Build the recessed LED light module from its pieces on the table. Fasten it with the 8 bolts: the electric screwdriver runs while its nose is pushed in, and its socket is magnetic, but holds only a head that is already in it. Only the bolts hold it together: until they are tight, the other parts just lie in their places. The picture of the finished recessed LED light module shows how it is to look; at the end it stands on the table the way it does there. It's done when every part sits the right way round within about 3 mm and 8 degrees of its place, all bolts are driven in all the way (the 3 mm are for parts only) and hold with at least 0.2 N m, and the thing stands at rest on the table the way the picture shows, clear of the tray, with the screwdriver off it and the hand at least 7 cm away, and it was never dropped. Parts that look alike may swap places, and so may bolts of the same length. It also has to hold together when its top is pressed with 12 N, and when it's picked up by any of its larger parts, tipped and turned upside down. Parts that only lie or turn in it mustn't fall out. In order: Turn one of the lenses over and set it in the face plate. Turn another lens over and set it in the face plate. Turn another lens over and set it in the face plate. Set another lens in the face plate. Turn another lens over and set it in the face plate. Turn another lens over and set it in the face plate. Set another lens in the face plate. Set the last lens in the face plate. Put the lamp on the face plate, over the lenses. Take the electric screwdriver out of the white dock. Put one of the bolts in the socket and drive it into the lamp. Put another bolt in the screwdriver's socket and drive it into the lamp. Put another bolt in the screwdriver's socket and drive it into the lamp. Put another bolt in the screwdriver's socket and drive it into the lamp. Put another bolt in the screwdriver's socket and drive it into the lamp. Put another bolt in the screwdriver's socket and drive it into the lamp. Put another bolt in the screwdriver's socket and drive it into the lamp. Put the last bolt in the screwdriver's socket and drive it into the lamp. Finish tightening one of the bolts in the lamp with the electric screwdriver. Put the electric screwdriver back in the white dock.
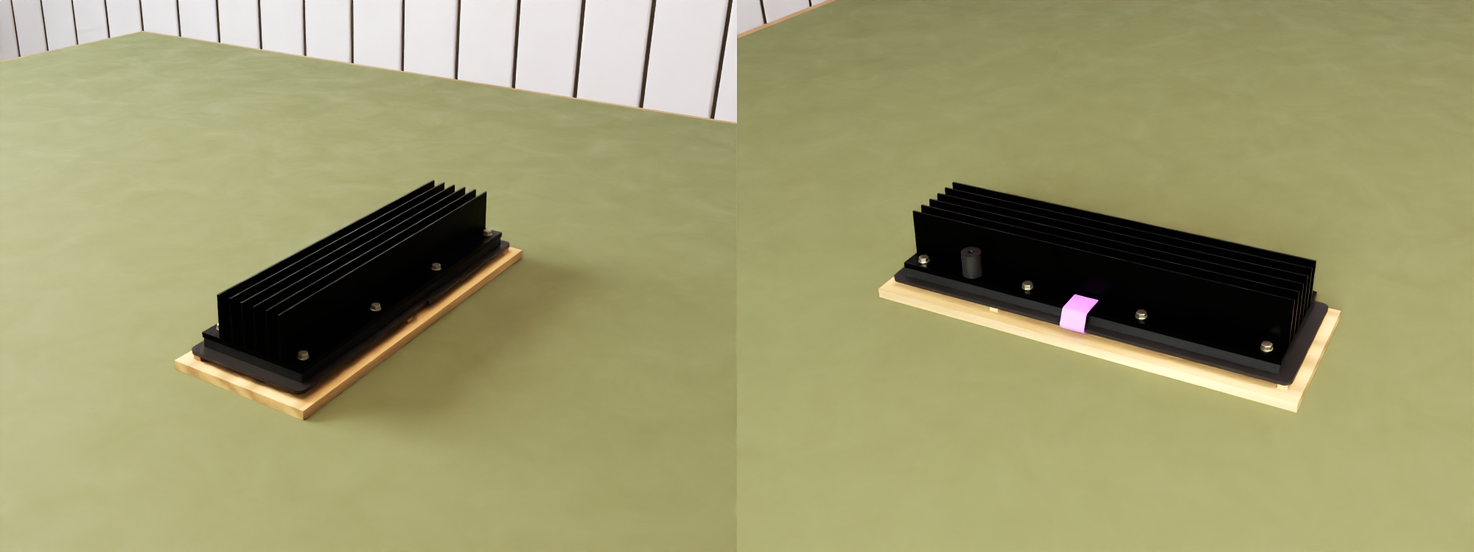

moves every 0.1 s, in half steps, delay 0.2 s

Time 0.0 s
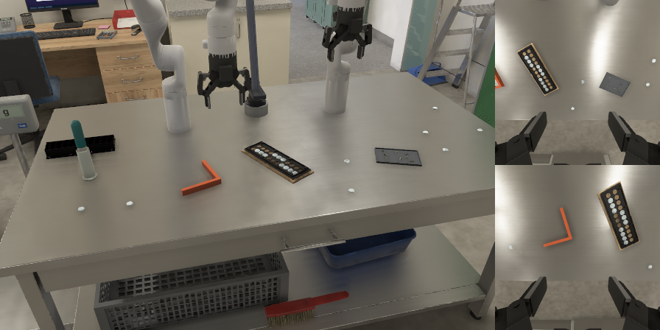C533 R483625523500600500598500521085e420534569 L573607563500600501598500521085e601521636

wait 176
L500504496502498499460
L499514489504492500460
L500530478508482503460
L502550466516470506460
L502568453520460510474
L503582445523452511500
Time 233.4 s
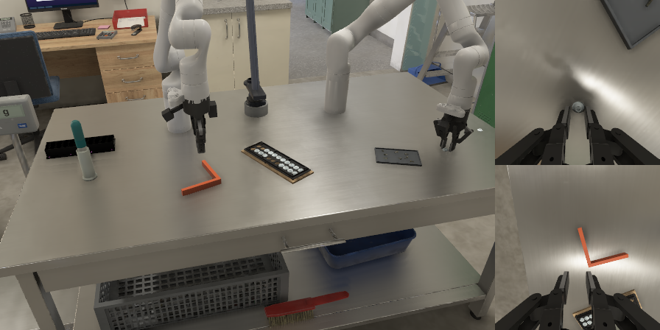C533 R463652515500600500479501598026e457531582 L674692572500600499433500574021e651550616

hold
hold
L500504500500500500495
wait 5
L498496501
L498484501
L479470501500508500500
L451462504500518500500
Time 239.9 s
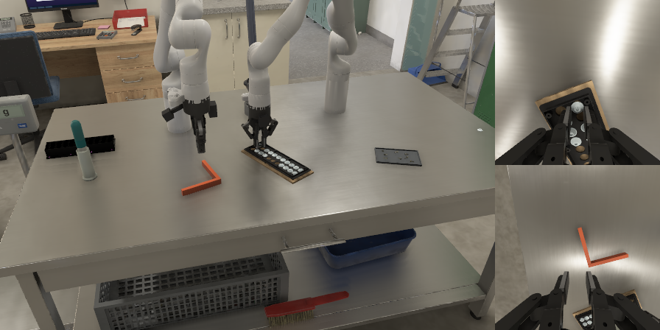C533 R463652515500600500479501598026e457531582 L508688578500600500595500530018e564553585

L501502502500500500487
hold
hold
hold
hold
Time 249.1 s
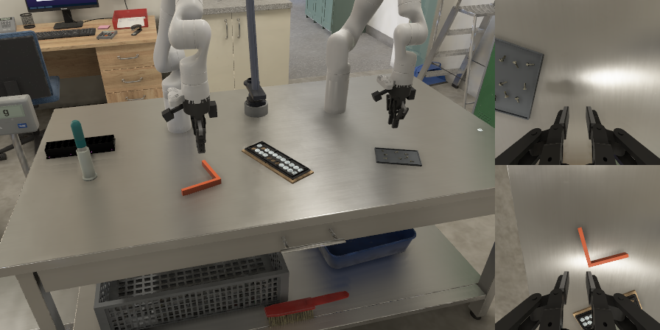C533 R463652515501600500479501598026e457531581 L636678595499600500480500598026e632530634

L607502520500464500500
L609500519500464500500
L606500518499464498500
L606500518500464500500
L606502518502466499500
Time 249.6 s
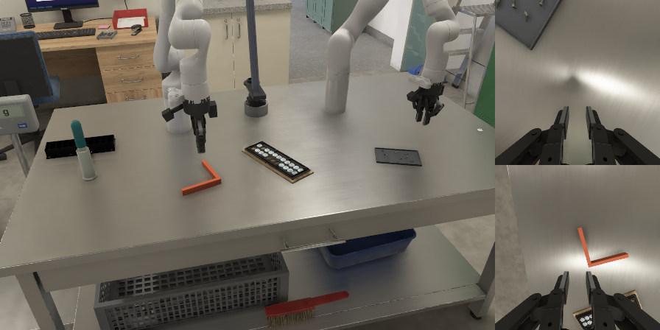C533 R463652515501600500479501598026e457531582 L665678599499600499449500586026e643535640

L611504518502466499500
L609506519500464500500
L608506517499464498500
L608504513499466498500
L607506511500466500500
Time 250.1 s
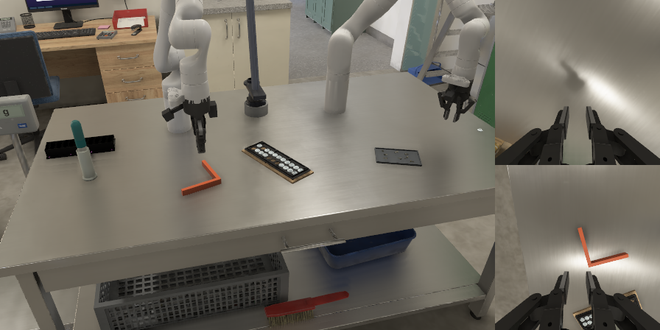C533 R463652515500600500479501598026e457531582 L690679604499600500426499568026e653541642

L604514515500468500500
L589522511500472500500
L555528505500484500500
L522526500501494497500
L502518499
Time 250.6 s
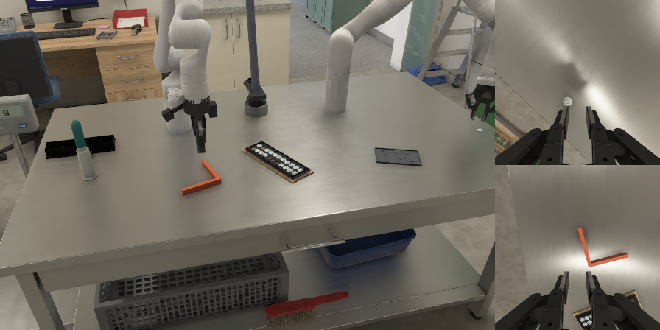C533 R463652515500600500479501598026e457531582 L717682607498600499410499543026e666553641

L497506499499500498500
hold
hold
hold
hold
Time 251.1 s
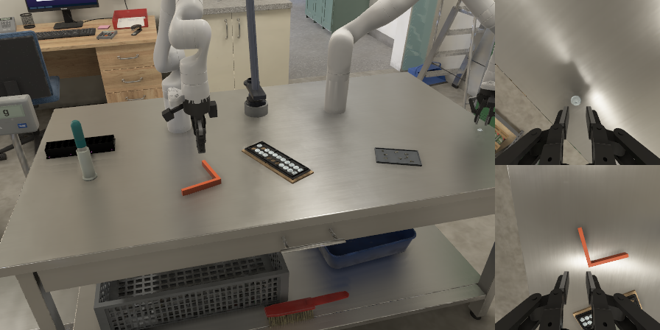C533 R463652515500600500479501598026e457531581 L719686608499600499408500540026e668556640

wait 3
L499506498
L500514496
L500526496502500499500
L503528496
L501524497
L501516502
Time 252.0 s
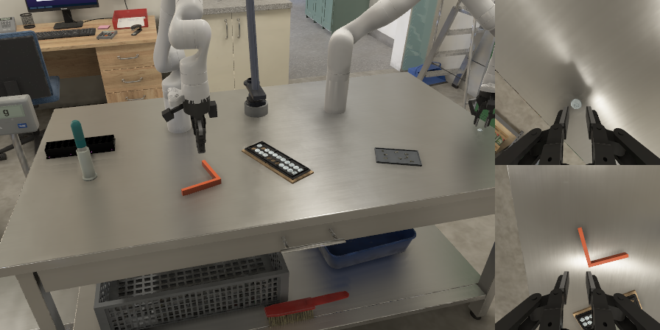C533 R463652515500600500479501598026e457531582 L719688607500600499409500540026e669557639

L500508500
L500502500500500500495
hold
hold
hold
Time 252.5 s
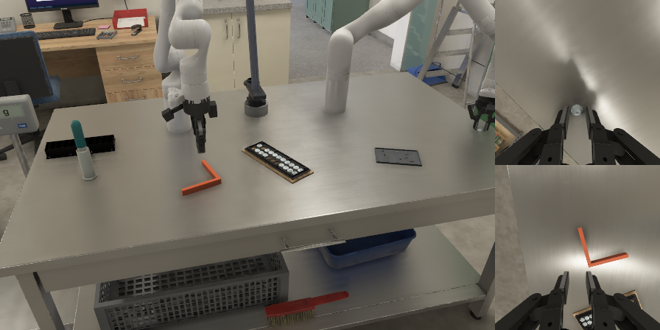C533 R463652515500600500479501598026e457531582 L720692607500600500408500540026e670559638

L500502500500500500497
hold
L500502500500500500495
hold
hold
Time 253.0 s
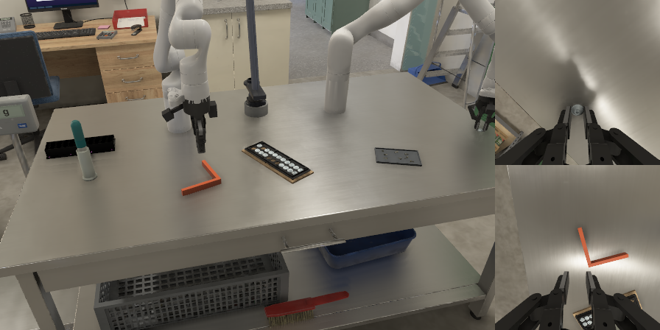C533 R463652515500600500479501598026e457531582 L720692607500600499408500540018e670559638

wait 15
R498500501500498500538
R489496501500492500500 L500490500
R477490502500486500500 L493478499500502500500
R453480504500472500500 L469464495500510500500
R434474509500460500500e434478516 L439466493500516500500
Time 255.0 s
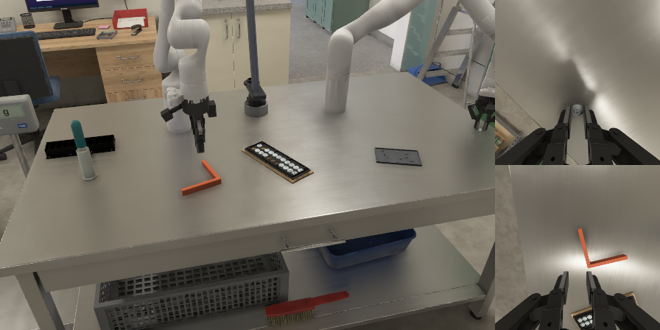C533 R460651515500600500474501597047e455531582 L719690606500600499409500541018e669558638

R424468512497452499500e414474519 L419478488500522500500
R426466511497450499500e415476525 L414486483500524500500
R428468512499452498500e423482524 L414494483501524502500
R427472510499456498500e432488521 L421496487500522500500
R429476509499458498500e439490520 L426496489500522500500
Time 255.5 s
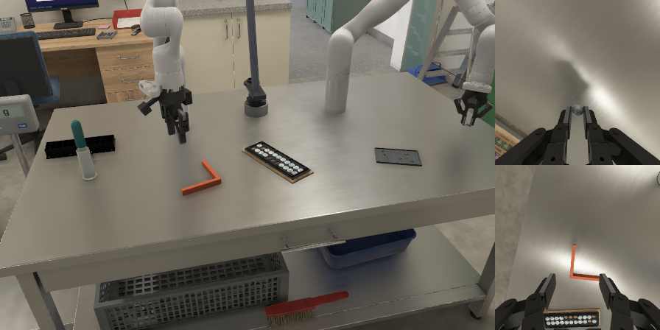C533 R442643518501600499437502578064e436525587 L700684603500600500418500557018e659547639

R431476508499458498500e442494519 L425494487500522500500
R431474508499458498500e445494519 L424494485500522500500
R429474509499458498500e448496520 L424494485500520500500
R430478511499458498500e450498520 L424494485501520502500
R431480513499458498500e451500519 L426494489501520502500
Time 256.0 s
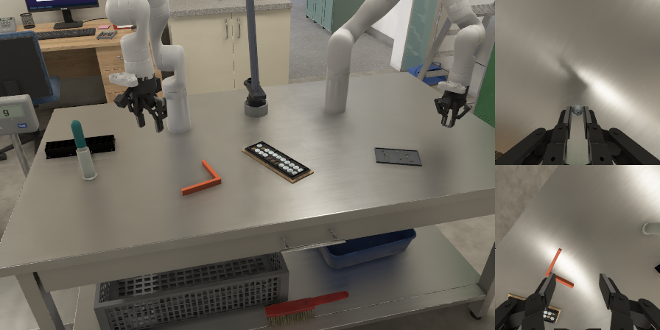C533 R425637520503600498414504551064e424524592 L682683600500600500430500571018e652541637

R432480515499458498500e450502517 L425496491500522500500
R432480515501458497500e450504515 L424498490500522500500
R433480512501458497500e446506512 L421500487500522500500
R433484512501456497500e443510511 L421500487500522500500
R430484516501454497500e438512514 L418498486500522500500
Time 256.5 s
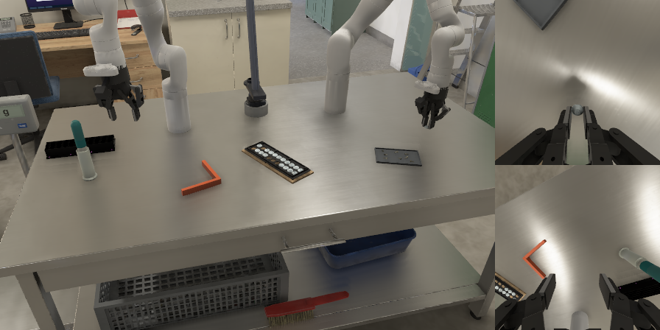C533 R406631523506600500401506510064e408524598 L660682597500600500446500584018e642535634

R427486519501452497500e433514517 L414496488500524500500
R424488523501452497500e425520520 L410496487498524501500
R421490524502450499500e417526522 L407496487499526503500
R416494529502446499500e407534524 L405494486500528500500
R412498533501442497500e397544527 L399494488500528500500
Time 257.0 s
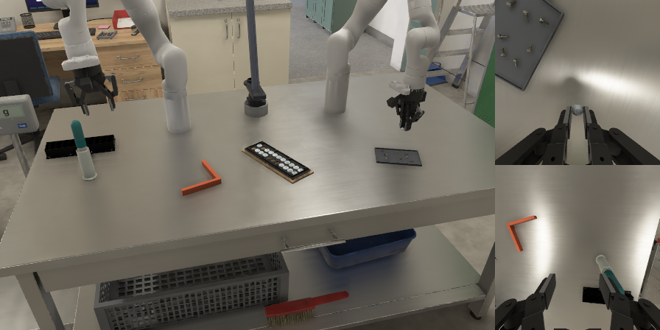C533 R386627528507600503406508467064e390528603 L637682593500600500466500594018e631531629

R413506537503442496500e400550528 L397492489500528500500
R423512539504448498500 L404492490501526502500
R434516538502452499500 L411490489501524502500
R439522544502452499500e457526527 L412492487501524502500
R443528552504450498500 L413494484500526500500
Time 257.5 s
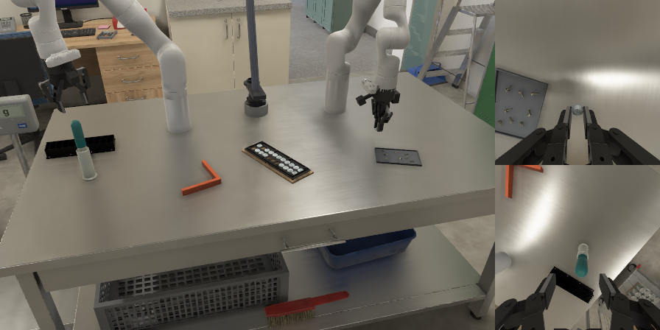C533 R366629537507600507434509426064e369538610 L612680590500600500489500599018e618529623

R448536558504450498500 L409496486500526500500
R454548566503452501500 L404494484498528501500
R462560574503456501500 L396494481498530501500
R474568572502460499500e471524556 L393496480501530502500
R479572572502464499500 L394498482501530502500
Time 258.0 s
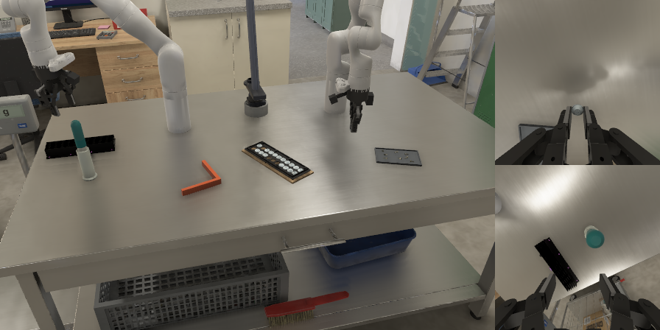C533 R353640553503599511472512405064e360544622 L587678586500600500515500599018e606528617

R480574574503464501500 L392498483501530502500
R478576575501464502500 L392496483500530500500
R475580569500464500500e469538552 L391496485500532500500
R476580562502468499500 L392496487498532501500
R481574553503472501500 L393494484498530501500
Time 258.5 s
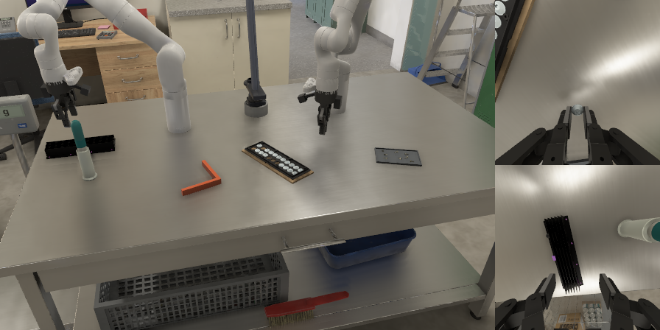C533 R348657571500599513502513401064e354549633 L562678582500600501538500592018e596531609

R488562541501480502500 L394494482500530500500
R495542522498490501500 L395496484500530500500
R497524508500496500500 L396498485500530500500
R498510501 L395500488500530500500
R499504498 L398510491500530500500
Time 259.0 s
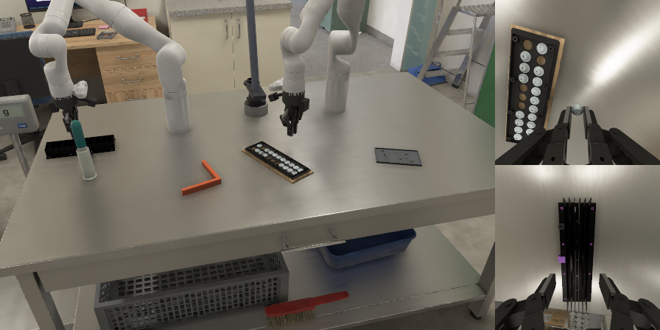C533 R345673581497599513520513403064e348558641 L534676578500600500563500578018e583537600

L412524491498526501500
L438534490498518501500
L468532493
L490526498
L499514498
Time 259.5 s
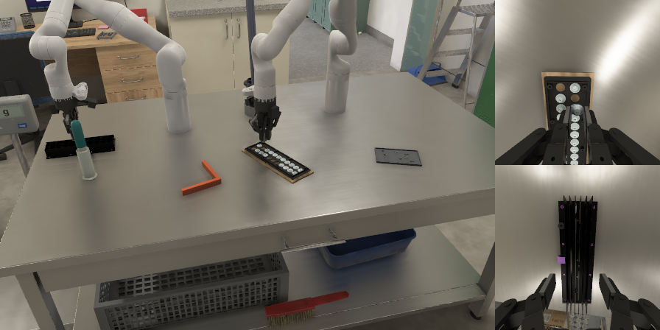C533 R345674581497599514521514403064e347559641 L512681575500600500578500562018e568546591

L502506499
L504500498500502500500
hold
hold
hold
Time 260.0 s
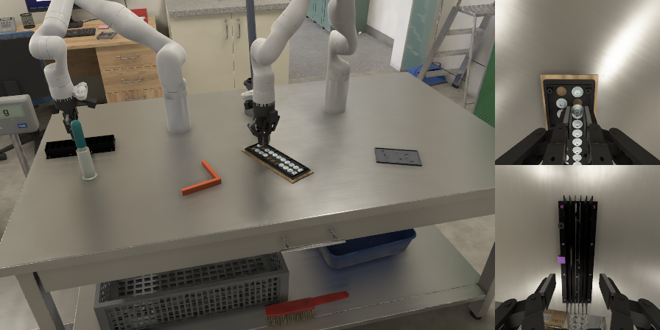C533 R345674581497599514521514403064e347559641 L512684575500600500579500562018e566549589

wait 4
L497508499
L497516499
L498520501
L500516500
hold
hold
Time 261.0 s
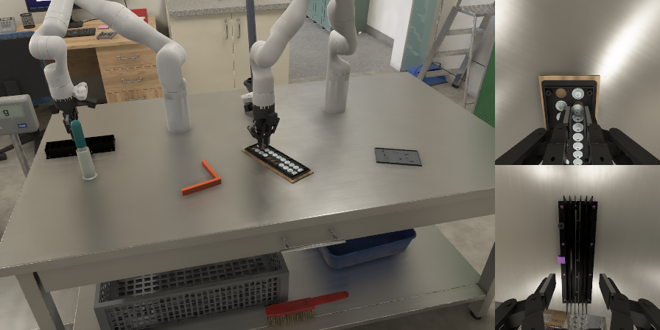C533 R345674581497599514521514403064e347559641 L511687575500600500579500562018e564551588

L500500500
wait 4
L501500502
hold
hold
hold
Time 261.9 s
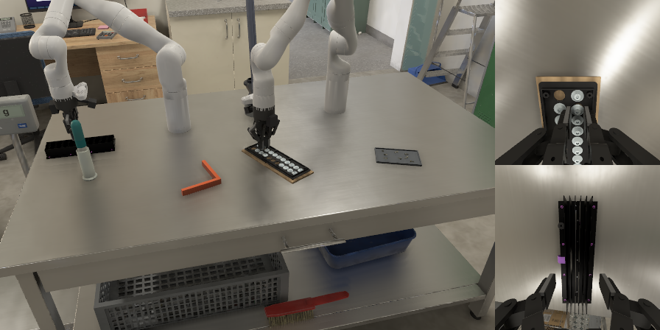C533 R345674581497599514521514403064e347559641 L512688575500600500579500562018e564551588

hold
L500500500500500500514
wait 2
L500502500500500500495
L503506501502498499488
hold
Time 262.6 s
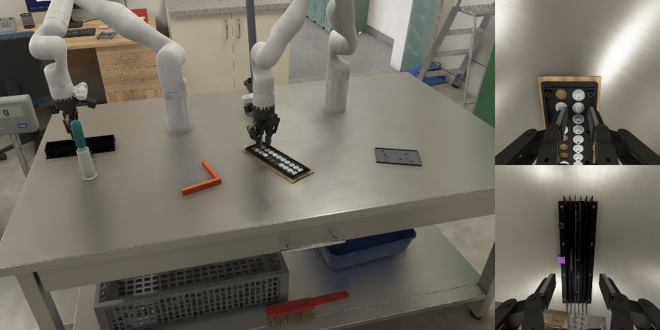C533 R345674581497599514521514403064e347559641 L511687575500600500579500562032e564550588

hold
hold
hold
hold
hold
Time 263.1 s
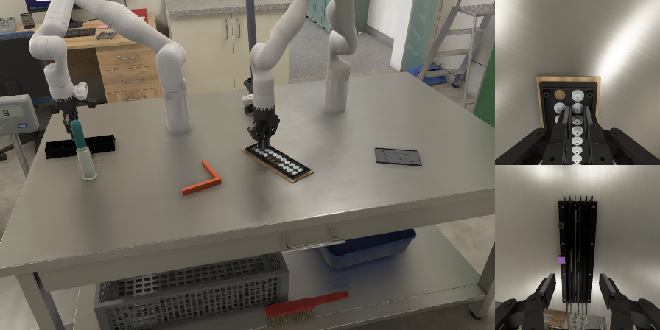C533 R345674581497599514521514403064e347559641 L512688575500600501578499562020e564551587

hold
hold
hold
hold
hold
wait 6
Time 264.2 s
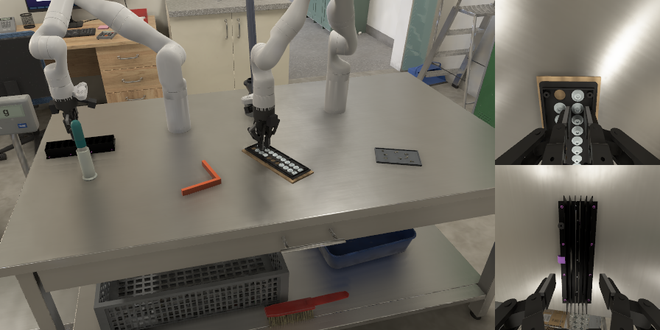C533 R345674581497599514521514403064e347559641 L512688575500600501578500562020e564551587

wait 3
L500498500
L501494497500500500497
L504492494
L506492490
L506496490
L506498493
